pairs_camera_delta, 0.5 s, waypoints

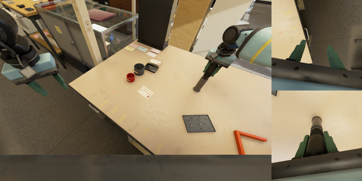R 420 -105 599, 0 62 79, -69 -57 45, 36. L -298 -5 382, 0 62 79, -87 39 -30, 56. Base. Head 0 52. Camera 567, 0 -62 -79

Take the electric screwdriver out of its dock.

R: position x=-1 y=-27 z=-36 rotation rx=-0.1 ry=+0.0 rz=+0.0 grip=-10 | base forward=+0 left=+0 turn_left=+0.0
